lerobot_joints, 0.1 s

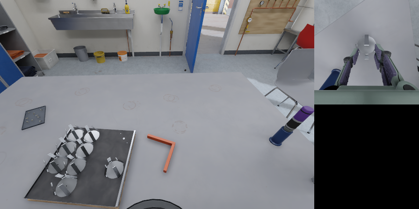R joints 109 99 -92 67 -81 92 76, 387 -614 62, 0 0 -100, -88 47 0, 43. Torso joints 574. Base. Camera 240 -4 551, 74 -3 -67, -4 -100 0
{"j1.pos": 109.0, "j2.pos": 99.2, "j3.pos": -91.6, "j4.pos": 66.9, "j5.pos": -80.7, "j6.pos": 92.1, "j7.pos": 76.2, "grip.pos": 36, "t1.pos": 574.5, "forward.pos": 0.0, "left.pos": 0.0, "turn_left.pos": 0.0}

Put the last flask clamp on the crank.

{"j1.pos": 108.9, "j2.pos": 100.6, "j3.pos": -90.8, "j4.pos": 66.5, "j5.pos": -79.8, "j6.pos": 93.4, "j7.pos": 76.0, "grip.pos": 31, "t1.pos": 574.6, "forward.pos": 0.0, "left.pos": 0.1, "turn_left.pos": 0.0}
